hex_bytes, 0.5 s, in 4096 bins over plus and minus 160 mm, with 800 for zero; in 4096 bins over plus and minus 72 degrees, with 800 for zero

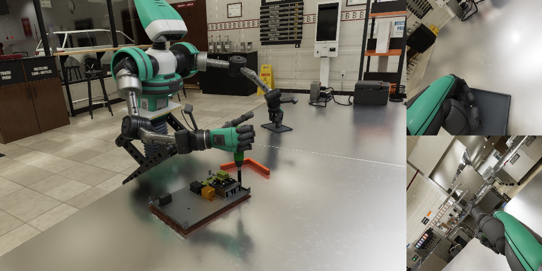R 138 274 853, 88 -4 48, 47 -11 -88, 0, tips 66 95 80, 22 42 74, 5 40 73, -11 38 72, -29 45 75. L 368 485 1465, 0 100 0, -40 0 -92, 3, tips 17 -34 106, 18 -60 108, 6 -44 74, -10 -40 66, -21 -39 60. Base. Camera 484, -2 32 95, 100 6 0

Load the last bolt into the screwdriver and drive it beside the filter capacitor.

800800800800800800FFF800800800800800800800800800800800800800800800800800800800800800FFF8007CC80080E86E7FE800800800800800800800800800800800800
